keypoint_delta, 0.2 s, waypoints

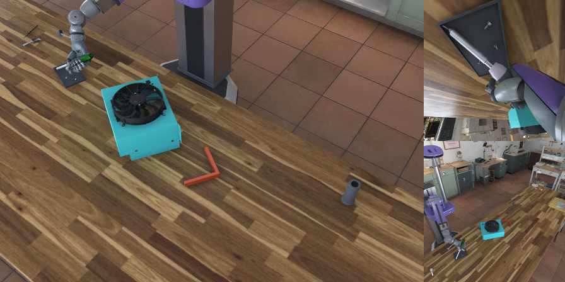R -592 1275 1421, -28 12 -95, 43 90 -2, 0, tips 35 64 102, 19 32 75, 6 29 74, -8 27 69, -19 29 64. Base. Camera 1344, 0 77 63, 100 0 0

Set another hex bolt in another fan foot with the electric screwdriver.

R498499502501502499501502499t499501499i500499499m500501500r500500500l502501493 B500500500
